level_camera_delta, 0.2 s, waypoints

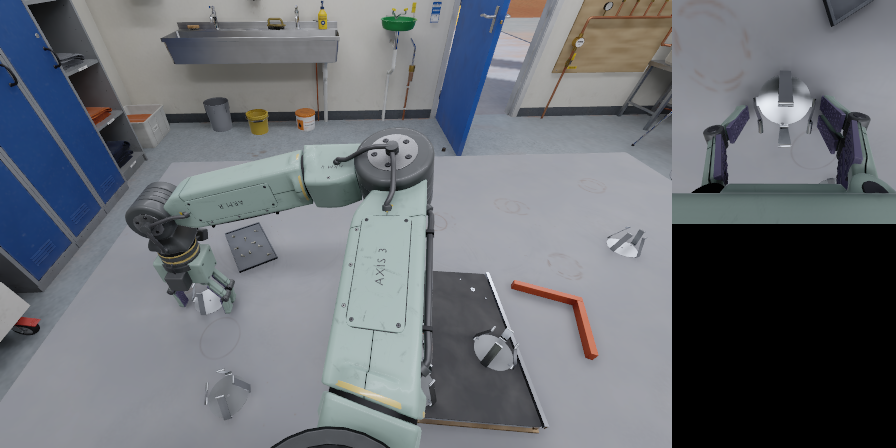R -274 536 352, 0 100 0, 100 0 -3, 87. Base. Camera 552, 0 67 74, 100 0 0

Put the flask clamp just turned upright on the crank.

R500486503501498500497 B500500500
